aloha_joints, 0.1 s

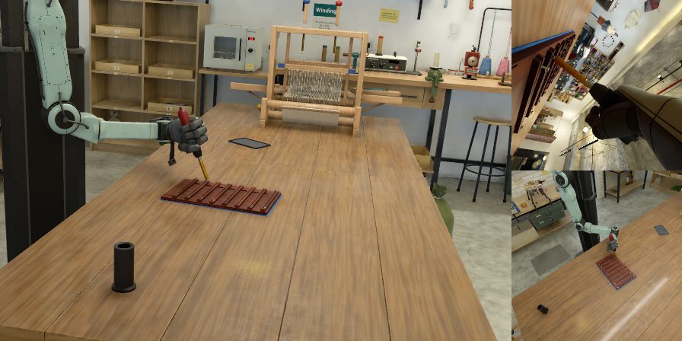R joints -97 0 86 -102 -92 18, 295 360 150, 86 -51 2, 47 82 32, 0, tips 44 78 121, 27 51 78, 7 49 78, -13 43 74. Torso joints 640. Base. Camera 1913 -158 566, -87 40 -28, 40 91 7
[-1.692, -0.005, 1.499, -1.782, -1.613, 0.314, 0.00, 0.044, 0.078, 0.121, 0.027, 0.051, 0.078, 0.007, 0.049, 0.078, -0.013, 0.043, 0.074, 0.640, 0.000, 0.000, 0.000]

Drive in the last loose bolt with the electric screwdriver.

[-1.689, -0.004, 1.526, -1.772, -1.611, 0.285, 0.00, 0.041, 0.085, 0.116, 0.028, 0.055, 0.066, 0.007, 0.051, 0.073, -0.014, 0.050, 0.063, 0.640, 0.000, 0.000, 0.000]
